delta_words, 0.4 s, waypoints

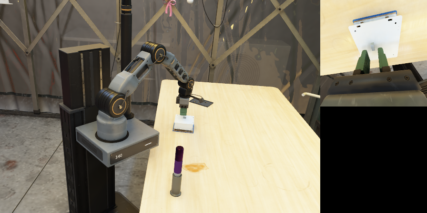R 178 758 1607, 1 100 0, -12 0 -99, 24. Base. Camera 1613, 2 41 91, 100 -5 0

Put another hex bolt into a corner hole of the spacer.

R right 49 up 41 near 58 cw 8 B500500500
